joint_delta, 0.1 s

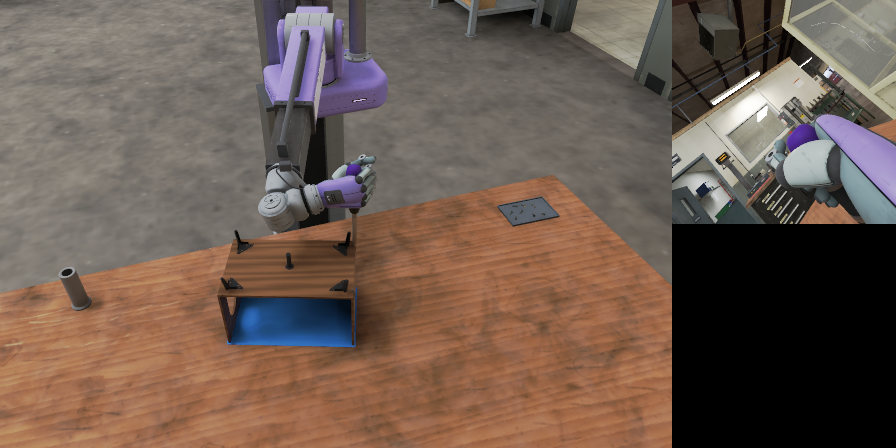R joints 22 78 167 101 -108 -17, 625 -17 361, -52 85 11, 84 47 27, 0, tips 36 65 101, 19 31 73, 6 29 74, -8 26 70, -20 27 70. Torso joints 695. Base. Camera 1567 -364 1031, -74 20 -64, 29 96 -3

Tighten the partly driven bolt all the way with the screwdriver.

R502500499497498497500t498506498i501499487m500500499r500503485l503500483
